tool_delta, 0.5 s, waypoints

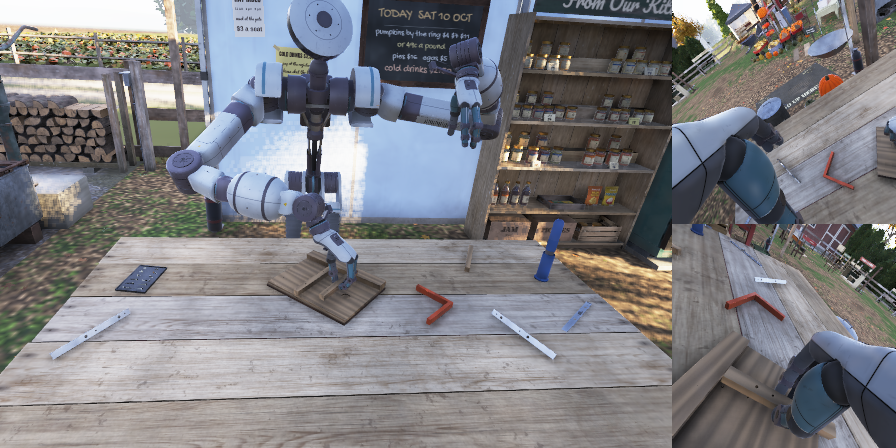R 49 685 1036, 0 100 0, 80 0 -59, 14, tips 21 40 153, 30 73 155, 6 75 154. L 386 250 1188, 0 100 0, -8 0 100, 119, tips 21 14 152, 30 -130 154, 6 -130 154. Base. Camera 750, 2 43 90, 100 -5 0

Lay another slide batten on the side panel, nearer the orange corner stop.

R498501520499501503487t503515496i500490497m500497499 L500500500
